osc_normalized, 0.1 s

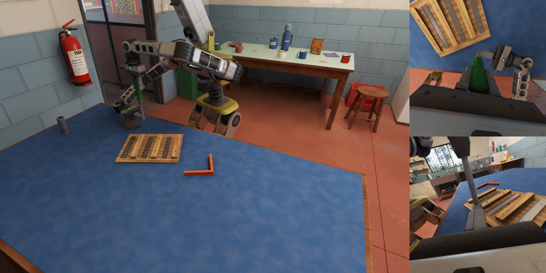R 408 -130 95, -17 98 -5, 99 17 0, 0. L 407 -121 281, 0 0 -100, 17 -99 0, 28. Base. Camera 977 959 734, -59 -60 -55, -71 70 -1

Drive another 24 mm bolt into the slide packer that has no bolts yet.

[0.000, 0.000, 0.000, 0.000, 0.000, 0.000, 1.00, 0.000, 0.000, 0.000, 0.000, 0.000, 0.000, 1.00, 0.000, 0.000, 0.000]
